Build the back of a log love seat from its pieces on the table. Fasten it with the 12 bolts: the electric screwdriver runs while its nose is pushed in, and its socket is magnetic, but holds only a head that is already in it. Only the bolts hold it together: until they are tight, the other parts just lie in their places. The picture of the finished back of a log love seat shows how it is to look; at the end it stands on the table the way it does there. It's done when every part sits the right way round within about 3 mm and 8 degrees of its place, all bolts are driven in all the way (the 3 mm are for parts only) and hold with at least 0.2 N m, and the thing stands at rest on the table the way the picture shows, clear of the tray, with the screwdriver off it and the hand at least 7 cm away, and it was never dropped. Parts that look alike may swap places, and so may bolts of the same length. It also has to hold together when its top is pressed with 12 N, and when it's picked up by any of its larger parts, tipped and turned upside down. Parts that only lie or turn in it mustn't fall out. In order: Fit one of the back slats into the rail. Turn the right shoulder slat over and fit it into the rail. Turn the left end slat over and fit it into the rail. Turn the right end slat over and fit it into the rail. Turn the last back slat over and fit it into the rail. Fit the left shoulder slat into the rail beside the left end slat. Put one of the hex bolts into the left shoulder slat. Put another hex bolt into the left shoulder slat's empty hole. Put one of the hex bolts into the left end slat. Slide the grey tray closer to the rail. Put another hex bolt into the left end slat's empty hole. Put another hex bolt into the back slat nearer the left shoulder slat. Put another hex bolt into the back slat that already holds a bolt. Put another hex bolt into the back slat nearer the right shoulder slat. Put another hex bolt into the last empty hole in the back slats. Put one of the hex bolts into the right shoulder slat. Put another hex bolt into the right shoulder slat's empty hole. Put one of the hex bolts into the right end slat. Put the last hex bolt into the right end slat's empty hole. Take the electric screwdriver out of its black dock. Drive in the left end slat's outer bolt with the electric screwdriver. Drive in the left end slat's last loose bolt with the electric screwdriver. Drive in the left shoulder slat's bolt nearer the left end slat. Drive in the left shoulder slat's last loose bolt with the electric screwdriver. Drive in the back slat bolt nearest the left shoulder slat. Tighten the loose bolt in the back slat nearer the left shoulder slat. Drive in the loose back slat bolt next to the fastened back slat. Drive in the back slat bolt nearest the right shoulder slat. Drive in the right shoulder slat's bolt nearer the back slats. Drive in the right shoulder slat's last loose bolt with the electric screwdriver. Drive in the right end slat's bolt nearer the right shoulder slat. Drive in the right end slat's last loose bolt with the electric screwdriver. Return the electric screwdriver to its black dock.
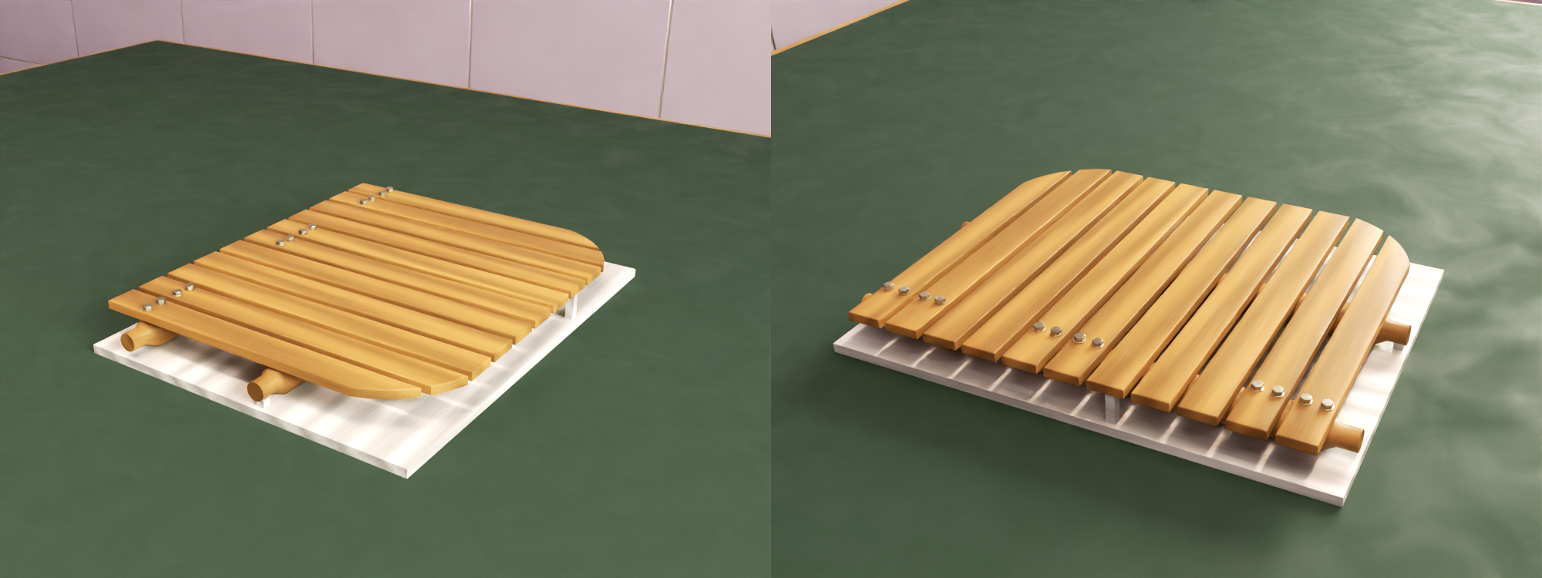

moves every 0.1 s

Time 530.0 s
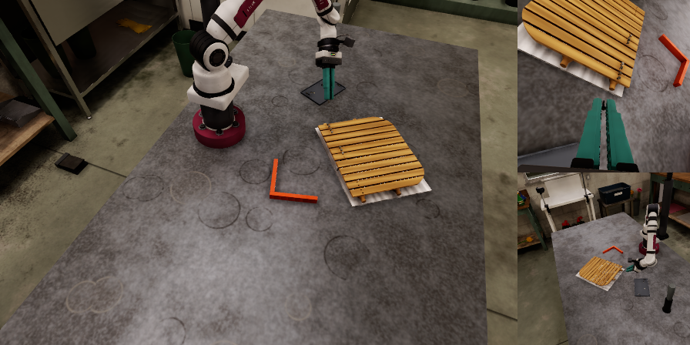C551 R557663457499574433415464461006

R493493453516519520500
R494495454521518517500
R496498455525518514500
R500500457529517509500
R505501458530515503500
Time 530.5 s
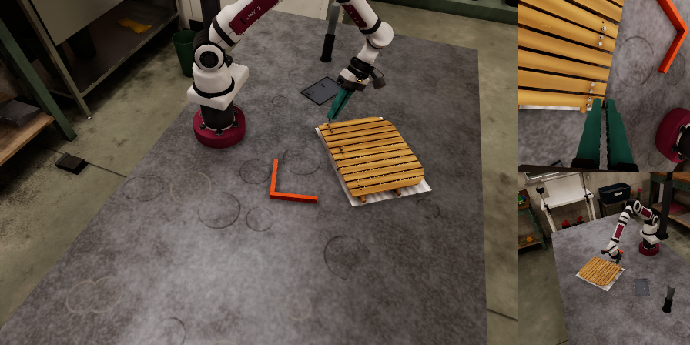C551 R556662433463591480415458469006

R510501458529513497500
R513502457528512492500
R513503458524510487500
R513504460519508485500
R511507467513507487500
